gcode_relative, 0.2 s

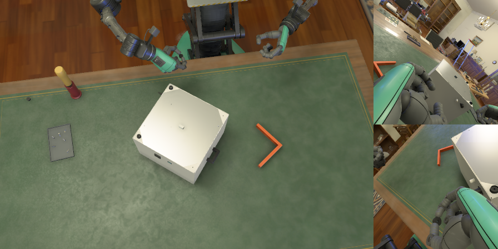R 405 -214 217, -54 64 -54, 84 43 -33, 4, tips 18 34 106, 18 61 107, 7 44 68, -10 41 61, -22 40 55. L 444 62 261, 7 -98 -16, -100 -7 -1, 13, tips 17 -27 107, 17 -67 108, 7 -43 74, -10 -40 66, -22 -39 60. Base. Camera 1100 -295 1296, -36 5 -93, 14 99 0

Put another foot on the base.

T1 G91 G1 X6.1 Y46.5 Z0.4 A5.3 B7.5 C-3.7 S1.7
T2 G91 G1 X0.1 Y0.8 Z-27.3 A1.3 B-9.6 C0.7 S12.8
